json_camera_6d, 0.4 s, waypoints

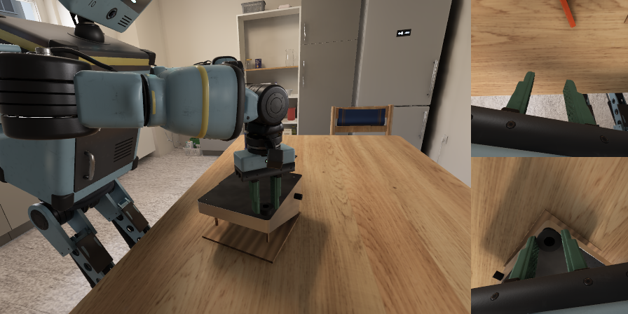R 63 100 497, 7 94 34, -94 17 -28, 33. L 2 -127 954, 7 94 33, -50 32 -80, 42. Base. Camera 419, -7 -94 -34
{"right": {"position": [0.063, 0.100, 0.497], "rotation": [0.324, 0.297, -0.898, -0.944, 0.168, -0.285], "gripper": 0.033}, "left": {"position": [0.002, -0.127, 0.954], "rotation": [0.861, 0.114, -0.495, -0.504, 0.322, -0.802], "gripper": 0.042}, "base": [0.000, 0.000, 0.000]}

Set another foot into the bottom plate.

{"right": {"position": [0.061, 0.102, 0.506], "rotation": [0.323, 0.298, -0.898, -0.944, 0.168, -0.284], "gripper": 0.029}, "left": {"position": [0.002, -0.127, 0.954], "rotation": [0.868, 0.111, -0.485, -0.493, 0.322, -0.808], "gripper": 0.042}, "base": [0.000, 0.000, 0.000]}
